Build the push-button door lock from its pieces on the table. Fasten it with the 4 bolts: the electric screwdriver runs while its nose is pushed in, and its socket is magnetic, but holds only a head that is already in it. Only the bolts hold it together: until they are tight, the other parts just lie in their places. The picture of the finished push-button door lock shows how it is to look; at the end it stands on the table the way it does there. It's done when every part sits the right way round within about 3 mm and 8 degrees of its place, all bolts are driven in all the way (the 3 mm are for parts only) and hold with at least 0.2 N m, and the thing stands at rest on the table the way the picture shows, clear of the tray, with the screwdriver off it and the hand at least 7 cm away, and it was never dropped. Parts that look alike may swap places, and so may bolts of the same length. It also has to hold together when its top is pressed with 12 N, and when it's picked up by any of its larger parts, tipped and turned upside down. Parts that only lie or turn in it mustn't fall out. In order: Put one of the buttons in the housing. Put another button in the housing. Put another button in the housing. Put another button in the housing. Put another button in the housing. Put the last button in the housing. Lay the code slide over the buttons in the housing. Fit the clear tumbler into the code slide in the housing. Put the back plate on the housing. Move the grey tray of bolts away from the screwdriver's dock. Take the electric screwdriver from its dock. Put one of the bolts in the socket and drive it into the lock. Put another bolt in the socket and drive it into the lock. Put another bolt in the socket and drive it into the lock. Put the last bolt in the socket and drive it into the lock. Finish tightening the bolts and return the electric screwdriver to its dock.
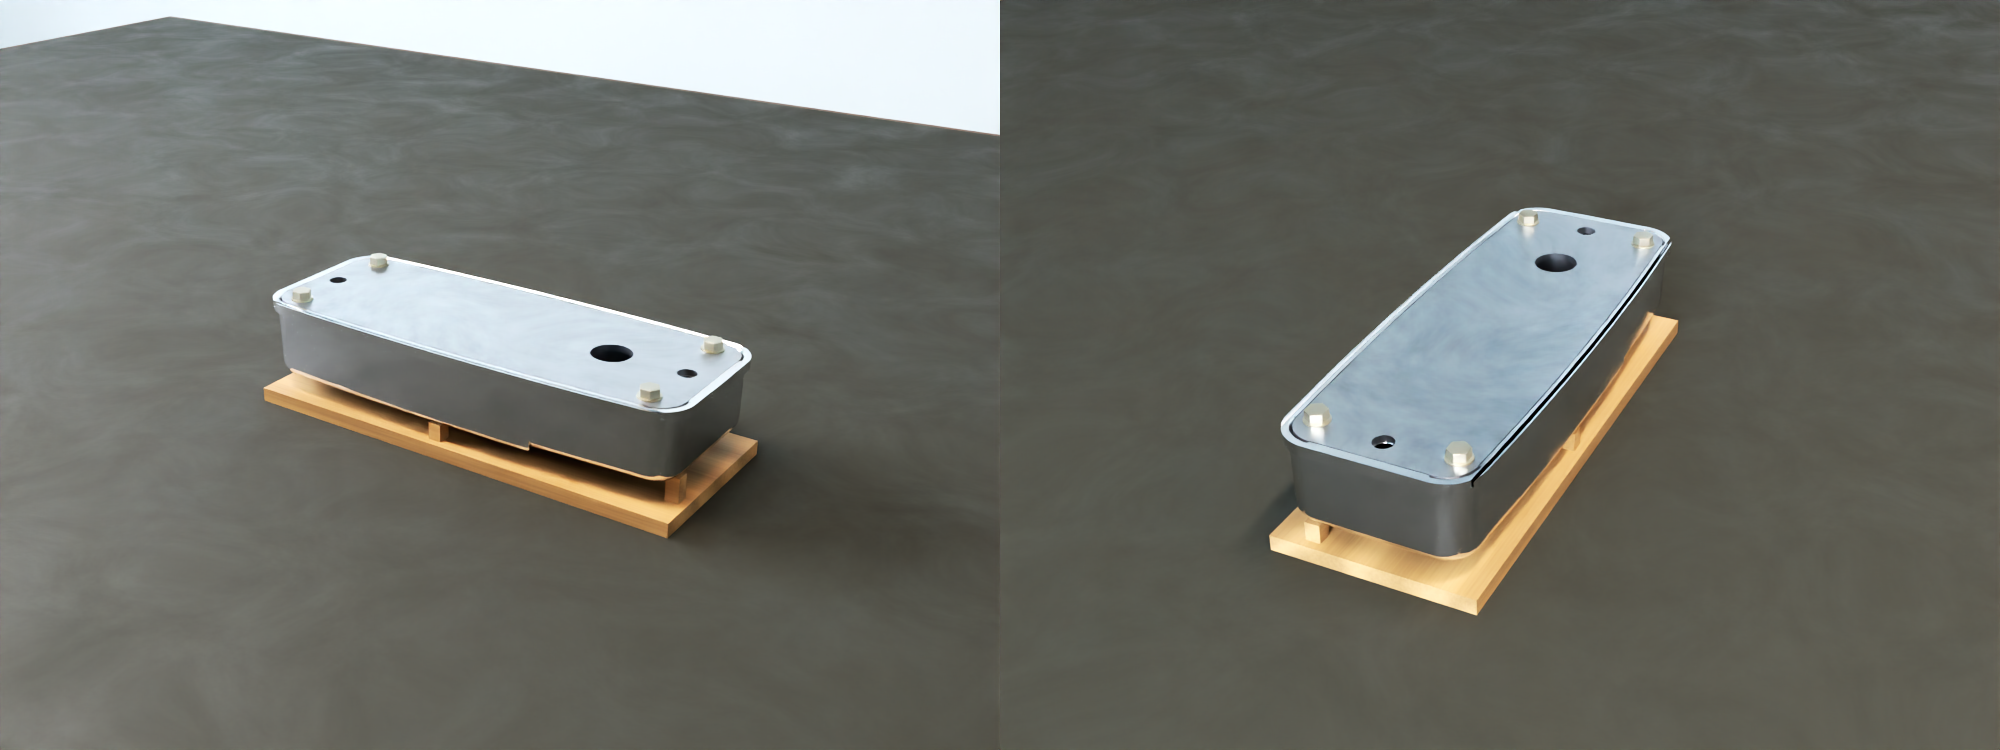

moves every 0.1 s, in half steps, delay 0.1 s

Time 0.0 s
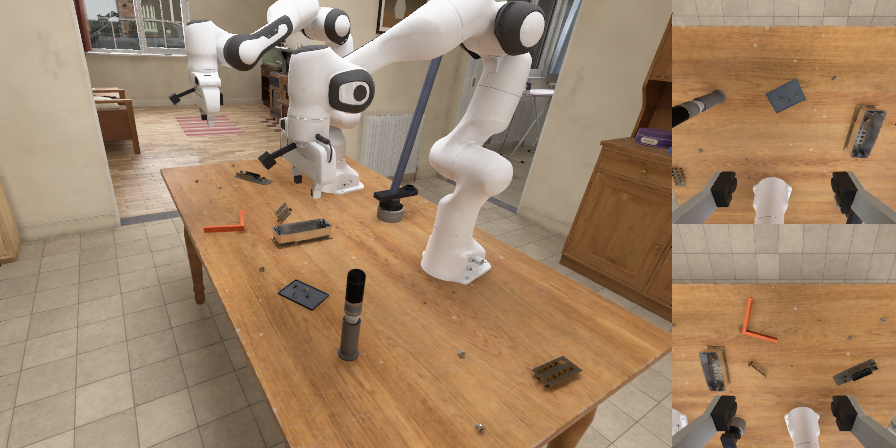C527 R400574563500600500450500587080e490496639 L490582450500600500450500587080e594494496

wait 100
R497508507500500500495 L494508504500506500495
R492522520 L486524514500516500500
R485542535500498500487 L474544522500526500485
R480560548 L462562528500534500500
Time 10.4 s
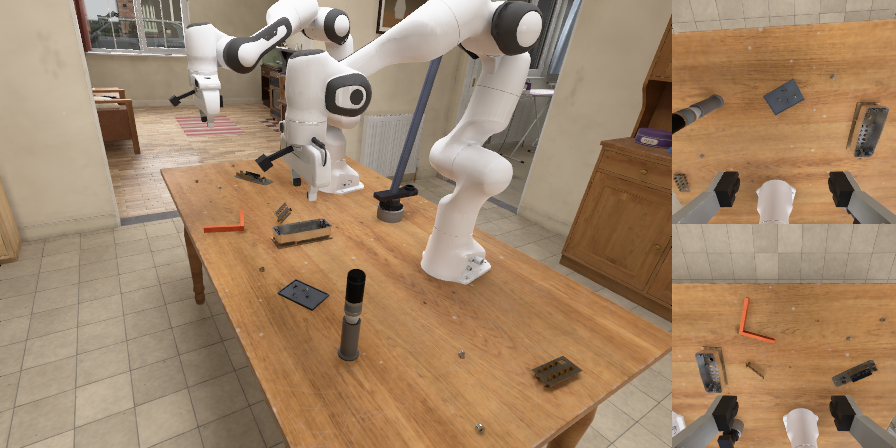C527 R399577566500600500450500586070e490496639 L487586452500600500457500590068e593494495

R479570556500498500490 L456572534500538500489
R479574561500498500500 L452578536500540500500
R476576562500496500491 L450578538499538502490
R472580566 L450580538499536502500
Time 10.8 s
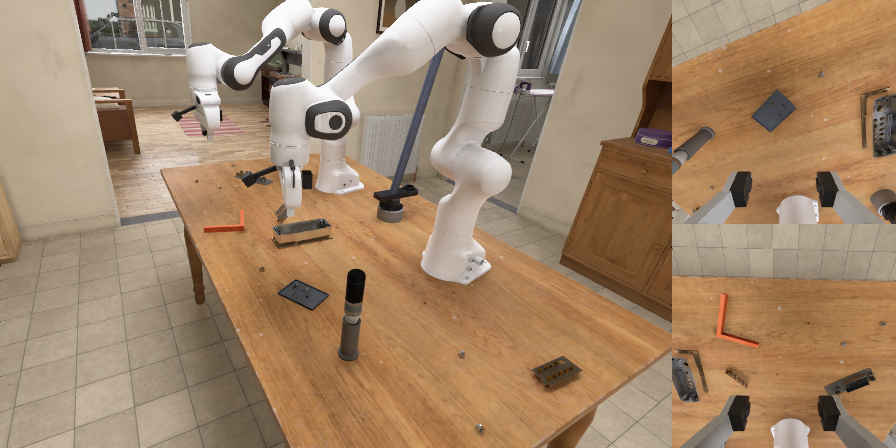C527 R395592578500600500448500585050e488496639 L478601459501600500484500599047e581495491

R473580565499498502490 L449576539499534502489
R476578564499498502500 L449576539499532502500
R478580562500496500491 L448576541501528503493
R476580564 L446578540502524501500
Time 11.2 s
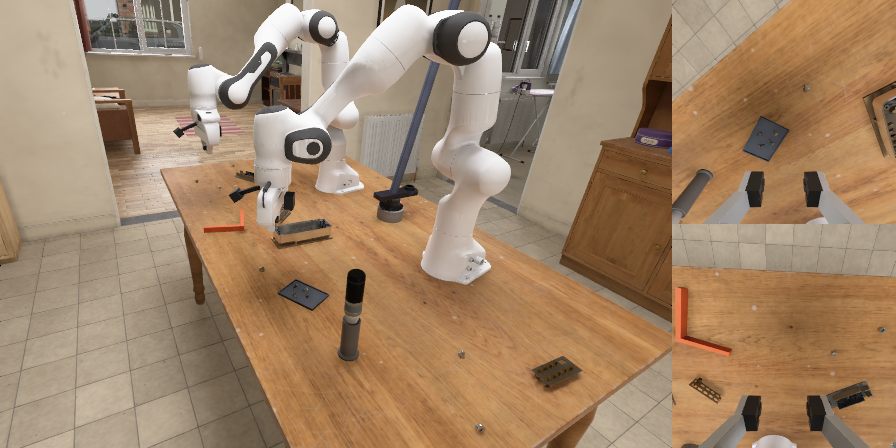C527 R389609591500600500446500584031e482498639 L467617467500600500509500600026e565500487

R476580564500498500496 L446578540499520502500
R476578562499498502500 L449582539499518502500
R477574560501498503500 L452580538499516502500
R478574564502498501500 L455578535499514502500
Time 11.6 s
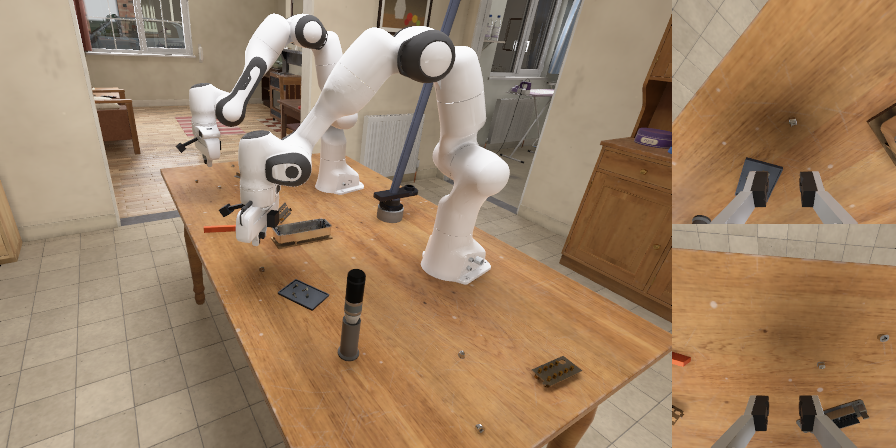C527 R384626605500600499444501583025e472502637 L456634476500600500524500597026e549509485

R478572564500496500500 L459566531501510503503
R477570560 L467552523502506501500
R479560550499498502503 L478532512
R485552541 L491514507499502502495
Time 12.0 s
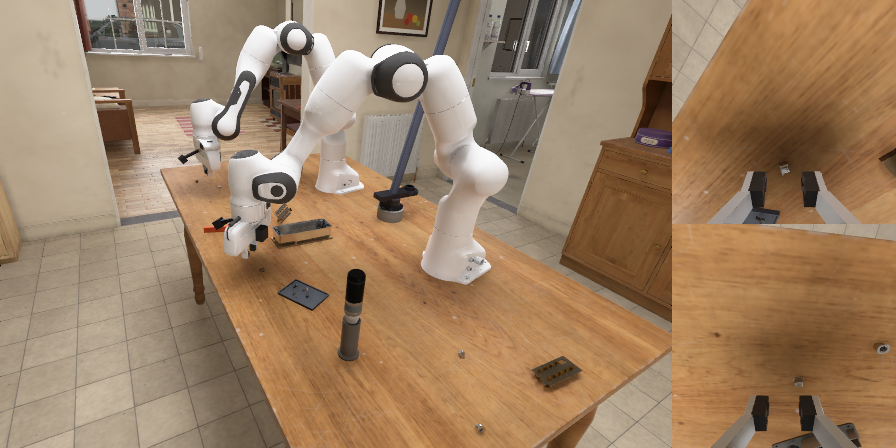C527 R379641618501600500442501582025e461508637 L448647482501600500530499595029e537519484

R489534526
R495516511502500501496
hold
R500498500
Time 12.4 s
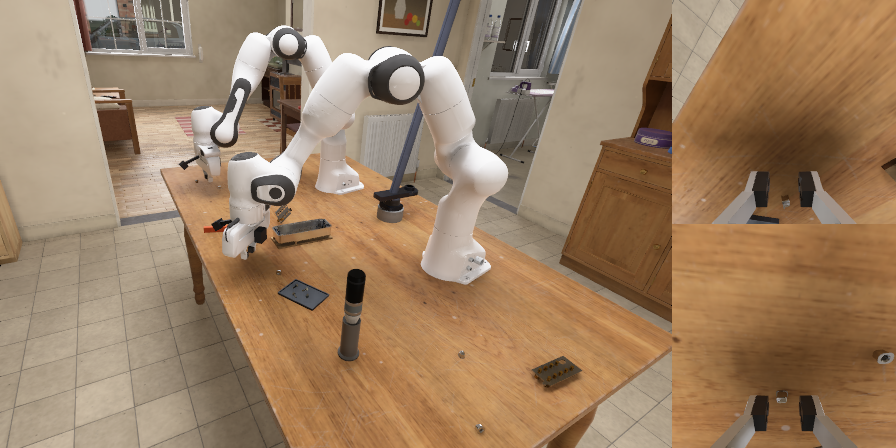C527 R377647623500600500442500581024e455513637 L448648482500600500531500595024e536521484

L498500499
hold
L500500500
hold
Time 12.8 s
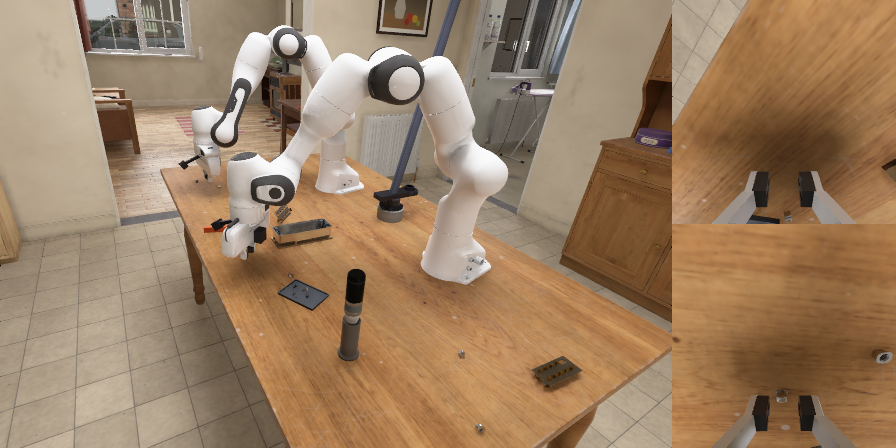C527 R377647623500600500442500581024e455513637 L447648482500600500531500595024e536521484

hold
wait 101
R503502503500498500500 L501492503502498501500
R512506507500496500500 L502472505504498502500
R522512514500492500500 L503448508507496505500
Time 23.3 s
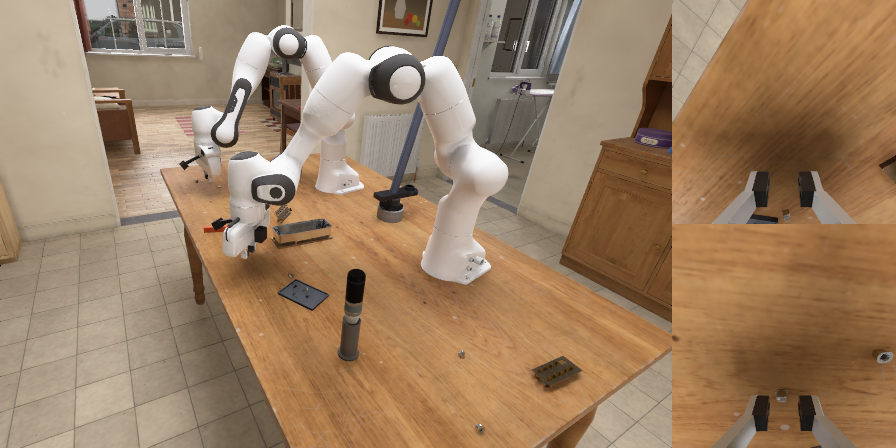C527 R378648623500600500441500581024e455513637 L448647482500600501530499595024e536521484

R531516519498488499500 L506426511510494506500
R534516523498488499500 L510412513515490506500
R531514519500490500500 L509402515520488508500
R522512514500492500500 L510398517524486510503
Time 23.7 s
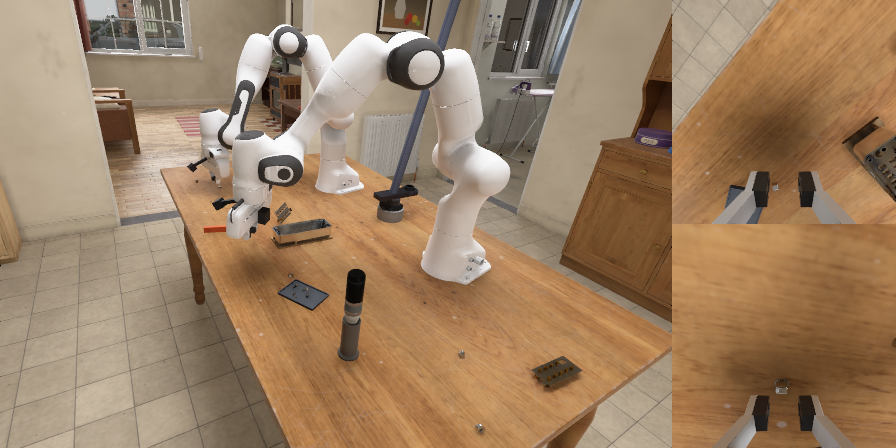C527 R384651627500600500435500576024e456512639 L449631485494599509525493597024e545512484

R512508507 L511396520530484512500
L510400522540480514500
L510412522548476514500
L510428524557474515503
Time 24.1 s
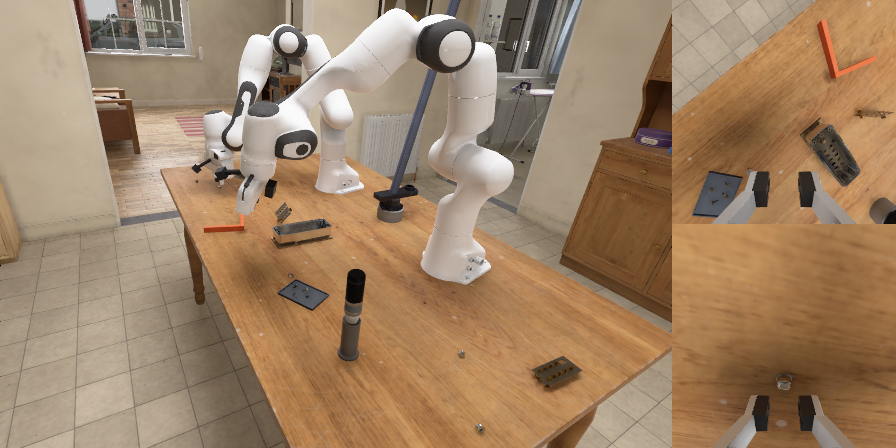C527 R386652628500600500433500574024e456512640 L452609489481593531514471595024e559503485

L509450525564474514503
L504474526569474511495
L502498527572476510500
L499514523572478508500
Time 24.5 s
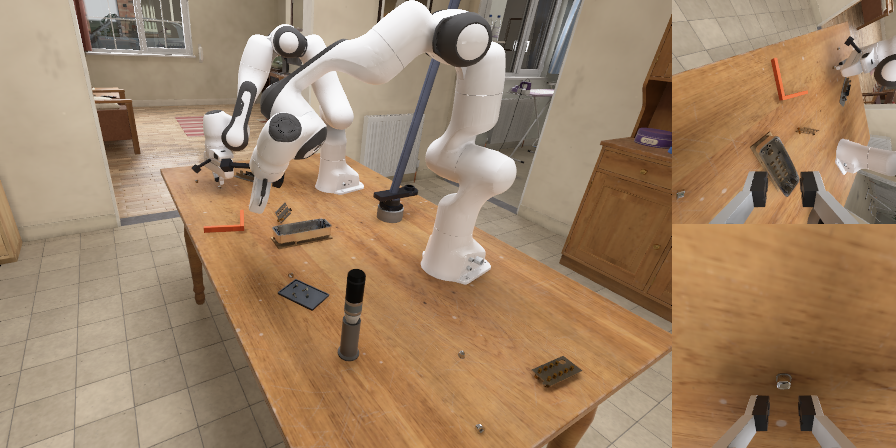C527 R386652628500600500433500574024e456512640 L453601495464568564502432574027e566500486

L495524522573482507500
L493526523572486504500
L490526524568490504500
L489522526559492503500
